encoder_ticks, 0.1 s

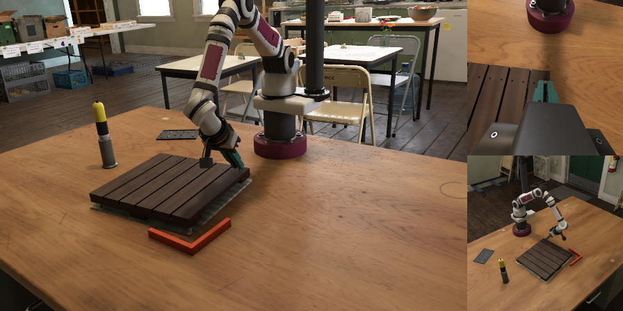R joints -10 49 93 -27 91 154, 289 52 72, -61 -11 -79, -17 98 -1, 6. Camera 1049 673 506, -71 -59 -38, -62 78 -7
1931,2604,3103,1738,3084,3795,6

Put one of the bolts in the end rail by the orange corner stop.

1930,2611,3100,1741,3079,3798,0
